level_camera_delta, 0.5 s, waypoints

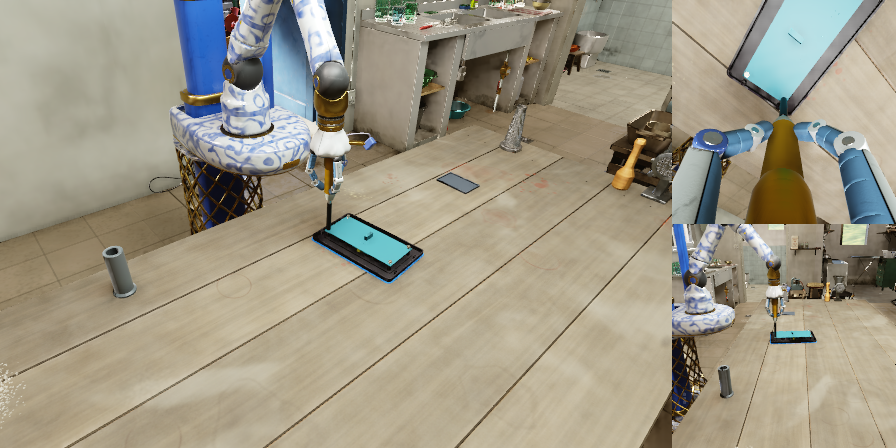R 6 521 918, 2 100 1, -58 2 -81, 22, tips 0 -20 146, 15 10 146, -16 9 146. Base. Camera 679, 2 57 82, 100 -4 0

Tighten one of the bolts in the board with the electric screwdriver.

R500507499499500499505t500534478i462477465m538478466
